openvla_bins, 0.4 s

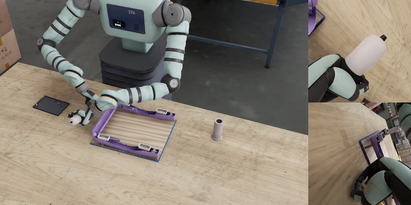R -288 44 1706, -8 92 39, 97 15 -17, 0, tips 15 34 90, 16 43 91, 6 37 58. L -370 64 1583, -97 -11 23, 4 -96 -27, 0, tips 13 -32 102, 17 -37 103, 3 -36 101. Base. Camera 1132, 1 -77 -64

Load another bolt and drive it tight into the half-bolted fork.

128 128 129 128 128 128 0 128 128 128 128 128 128 128 128 128 128 128 128 128 128 128 0 128 128 128 128 128 128 128 128 128 128 128 128
